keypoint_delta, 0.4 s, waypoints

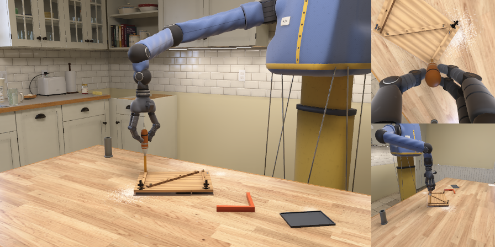R -182 334 1421, 0 100 -5, -87 -2 -49, 18, tips 0 -25 175, 15 19 177, -15 13 176. Base. Camera 523, 0 19 98, 100 0 0

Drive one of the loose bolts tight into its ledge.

R500503500487499493513500507t500519492i500476489m500493497 B500500500
